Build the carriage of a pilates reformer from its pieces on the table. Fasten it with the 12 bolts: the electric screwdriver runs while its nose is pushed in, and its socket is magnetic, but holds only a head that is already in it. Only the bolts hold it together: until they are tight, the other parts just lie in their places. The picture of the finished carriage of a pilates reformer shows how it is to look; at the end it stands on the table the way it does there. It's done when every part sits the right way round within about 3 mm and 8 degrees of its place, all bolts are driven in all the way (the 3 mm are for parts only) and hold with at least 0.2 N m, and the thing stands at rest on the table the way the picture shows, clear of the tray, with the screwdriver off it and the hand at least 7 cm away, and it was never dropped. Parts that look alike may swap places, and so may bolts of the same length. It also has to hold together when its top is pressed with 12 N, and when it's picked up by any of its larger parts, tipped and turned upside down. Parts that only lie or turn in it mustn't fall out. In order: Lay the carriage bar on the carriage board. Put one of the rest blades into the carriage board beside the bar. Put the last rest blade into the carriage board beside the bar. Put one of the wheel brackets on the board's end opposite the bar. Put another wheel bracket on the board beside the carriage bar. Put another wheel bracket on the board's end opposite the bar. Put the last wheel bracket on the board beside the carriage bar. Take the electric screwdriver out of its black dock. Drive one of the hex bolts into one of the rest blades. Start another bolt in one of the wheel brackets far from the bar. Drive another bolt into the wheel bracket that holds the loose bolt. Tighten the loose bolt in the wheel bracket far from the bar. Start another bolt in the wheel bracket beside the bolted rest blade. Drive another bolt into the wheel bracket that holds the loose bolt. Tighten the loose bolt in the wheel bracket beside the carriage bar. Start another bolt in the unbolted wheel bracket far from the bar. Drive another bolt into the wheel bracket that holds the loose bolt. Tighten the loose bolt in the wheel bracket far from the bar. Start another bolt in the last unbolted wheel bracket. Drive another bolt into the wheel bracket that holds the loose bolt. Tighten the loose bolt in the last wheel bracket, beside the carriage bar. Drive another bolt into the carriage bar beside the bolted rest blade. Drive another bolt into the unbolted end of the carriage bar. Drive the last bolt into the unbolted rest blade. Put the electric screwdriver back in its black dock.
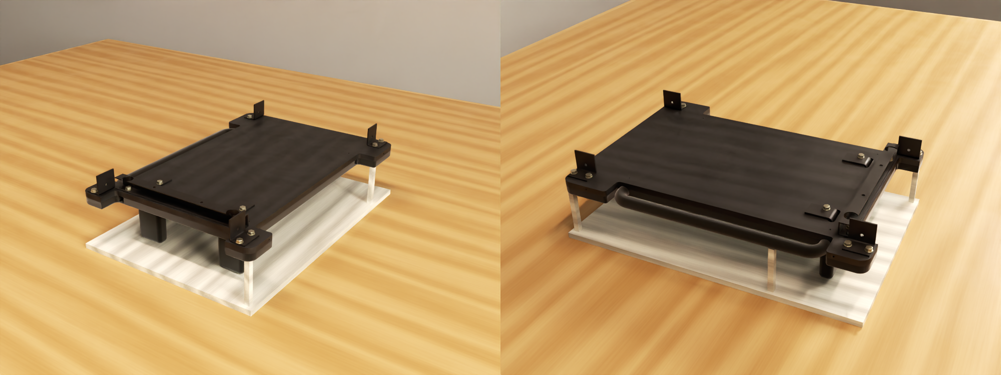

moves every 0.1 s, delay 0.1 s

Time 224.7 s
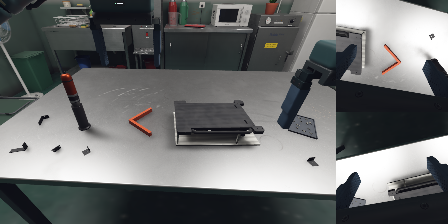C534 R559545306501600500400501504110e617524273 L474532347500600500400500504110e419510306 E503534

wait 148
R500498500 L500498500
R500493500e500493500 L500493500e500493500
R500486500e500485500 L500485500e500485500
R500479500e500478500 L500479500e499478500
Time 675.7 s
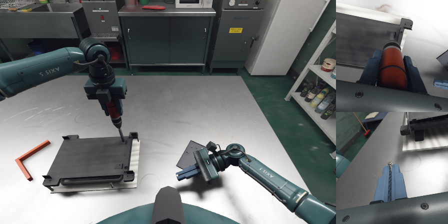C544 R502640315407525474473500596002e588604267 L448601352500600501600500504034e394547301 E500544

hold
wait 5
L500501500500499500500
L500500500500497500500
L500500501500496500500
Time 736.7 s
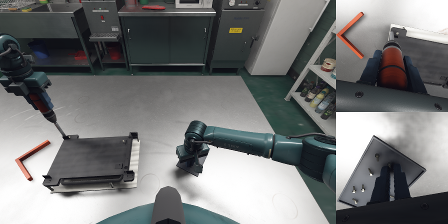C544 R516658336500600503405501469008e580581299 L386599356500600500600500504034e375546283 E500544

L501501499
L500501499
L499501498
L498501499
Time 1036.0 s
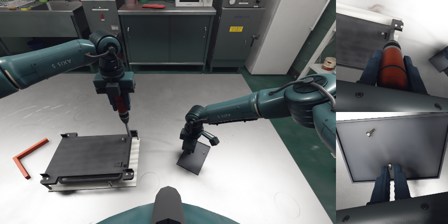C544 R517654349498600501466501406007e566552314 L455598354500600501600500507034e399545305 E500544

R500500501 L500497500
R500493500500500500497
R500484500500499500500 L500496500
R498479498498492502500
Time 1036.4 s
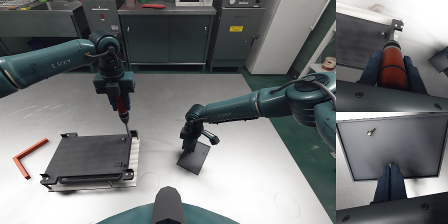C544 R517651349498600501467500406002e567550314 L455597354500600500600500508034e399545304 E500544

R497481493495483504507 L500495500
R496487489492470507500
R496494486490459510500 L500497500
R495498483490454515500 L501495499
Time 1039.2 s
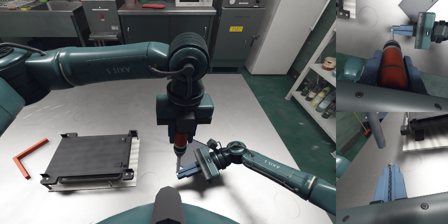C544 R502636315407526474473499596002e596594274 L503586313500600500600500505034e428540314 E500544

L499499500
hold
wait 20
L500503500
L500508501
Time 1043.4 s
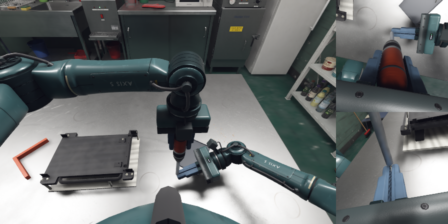C544 R502637315407526474473499596002e596594274 L503594314500600501600500504034e428544314 E500544

hold
L501500500
hold
hold
L500500500
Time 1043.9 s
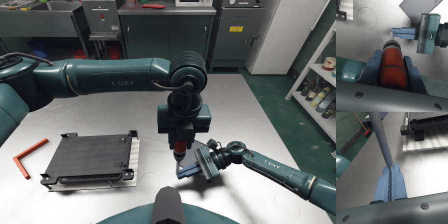C544 R502637315407526474473499596002e596594274 L503594314499600500600501504034e428544314 E500544

hold
hold
L500500500
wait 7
L500499499
hold
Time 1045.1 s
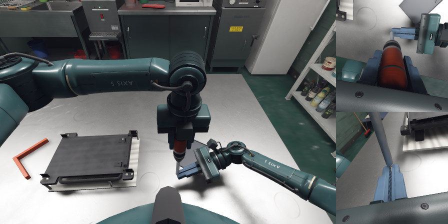C544 R502636315407526474473499596002e596594274 L503594314500600500600500505034e428544314 E500544

L499499499
L500499500
L500499501
hold
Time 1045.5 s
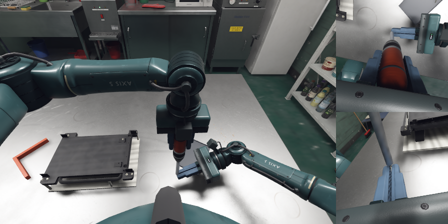C544 R502636315407525474473499596002e596594274 L502594314500600501600500505034e428544314 E500544

L501499500
hold
hold
L501499499
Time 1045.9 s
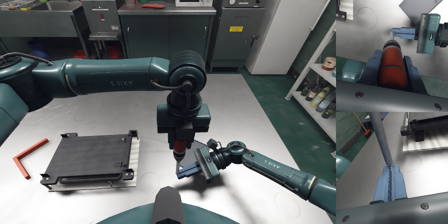C544 R502636315407525474473499596002e596594274 L503594314500600500600500505034e428544314 E500544

L500499499
hold
L499499500
hold
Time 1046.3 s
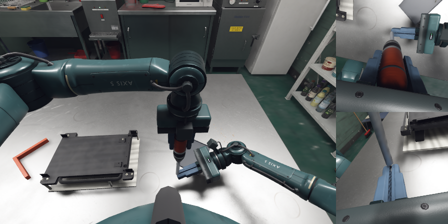C544 R502636315407525474473499596002e596594274 L503594314500600501600500504034e428544314 E500544

L499500501
hold
L500499501
L501499500
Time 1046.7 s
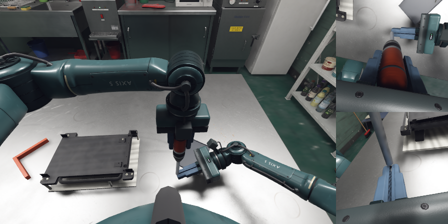C544 R502636315407526474473500596002e596594274 L502594314500600500600500504034e427544314 E500544

hold
L501499499
L501499499
hold
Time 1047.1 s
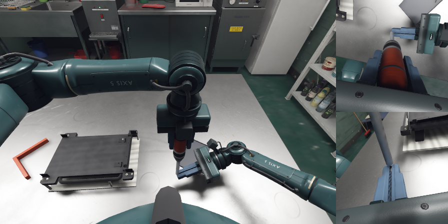C544 R502636315407525474473499596002e596594274 L503594314500600500600500505034e428544314 E500544

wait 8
L500500500
L499502500
L499505500
L499506500
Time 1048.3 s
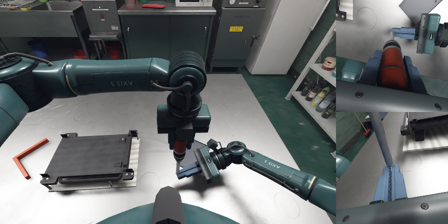C544 R502637315407526474473500596002e596594274 L503594314500600500600500504034e427544314 E500544

L500506500
R500497500500500503500 L500505500
R500497500499500505500 L500505499
R499496500498500508500
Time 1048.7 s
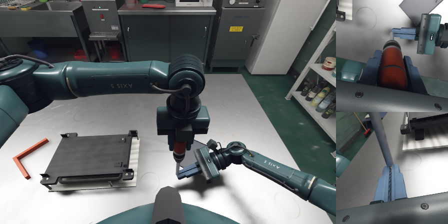C544 R502637315407525474473499596002e595595273 L503595314500600500600500504034e427545314 E500544

R499496500497500510500
R499496500497500512500 L500503500
R499496500497500513500
R499497500497500511500
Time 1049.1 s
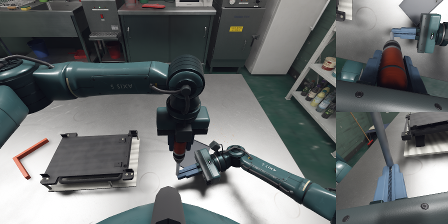C544 R502636315404510473473499596003e591599272 L503596314500600500600500505034e428545314 E500544

R499497500498500509507
R499497500499500506507
hold
hold
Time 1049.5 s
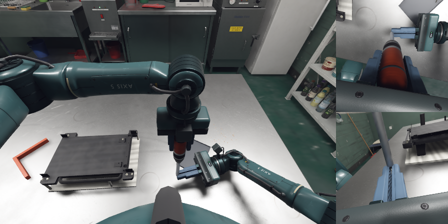C544 R501636315404500474474499596003e588601272 L503595314500600500600500505034e427545314 E500544

L500503499
L500501499
L500499500
L499498500
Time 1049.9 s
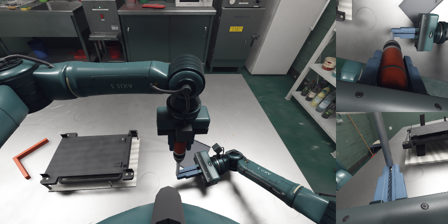C544 R501636315404500473473499596003e588601272 L503595314500600501600500505034e428544314 E500544

L499499500
hold
R500499500500500500507 L500501500
hold
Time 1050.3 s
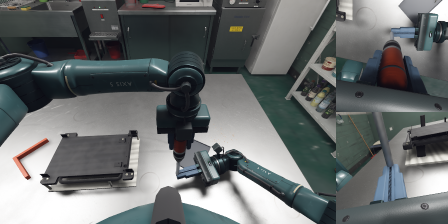C544 R501636315404500473473499596002e588601272 L503594314500600500600500505034e427544314 E500544

hold
hold
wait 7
R500500500500500500514
R500500500500500500510
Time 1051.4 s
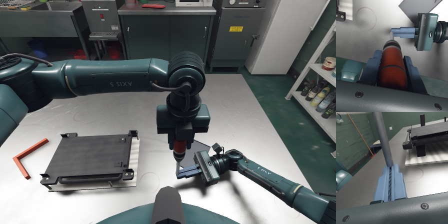C544 R501636315404500473473499596004e588601272 L503594314500600501600500504034e428544314 E500544

hold
hold
hold
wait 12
R505499501 L499496500
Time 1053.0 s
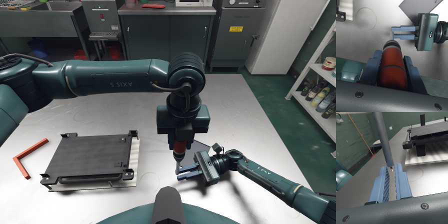C544 R501636315404500473473499596012e588601272 L502594314500600501600500504034e428544314 E500544

R514499503499499500500 L497490500
R519493505495496496500 L487487502
R518482507489491490500 L471490505
R514473508484488482500 L458492507
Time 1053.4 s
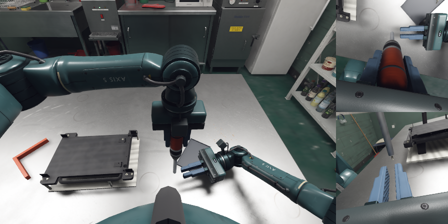C544 R508632317406504467467509594012e591597275 L496591315500600500600500504034e421543313 E500544

R512468509481488475500 L453493507
R511469509482491470500 L452493507
R510475509484495468500 L452494507
R511482510485500467503 L452493508
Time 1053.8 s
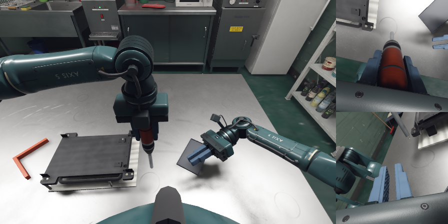C544 R513620321419531451468547582012e597582287 L476588318501600501600499504034e402542306 E500544

R512489512487503466500 L455492508
R514494514489506466497 L466496506e473496482
R514497515491509466500 L481505504
R514502515493512466500 L493508501
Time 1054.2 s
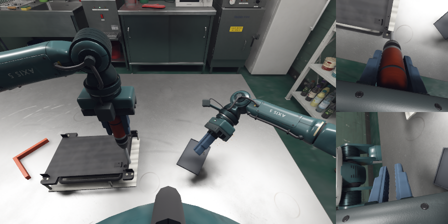C544 R518617327438560449505567574012e597570295 L461588321501600500600499505034e390542298 E500544

R514505515495516467500
R513508515497519469497
R512511515499521469506
R512517515501525468500e494482510 L500499500
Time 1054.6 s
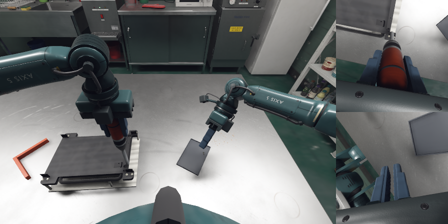C544 R524620333458580458549559564007e595563299 L460589320500600500600500504034e389543298 E500544

R513525517504531467500
R514533518508535468500
R513538517513537472500
R511538514514533478500
